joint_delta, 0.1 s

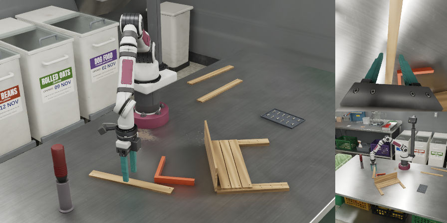R joints 53 47 91 -13 48 -86, 270 -357 38, 0 1 -100, -34 94 1, 46. Camera 1293 -1259 952, -61 65 -45, 74 67 -3

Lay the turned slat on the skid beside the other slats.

R500511499503488503500
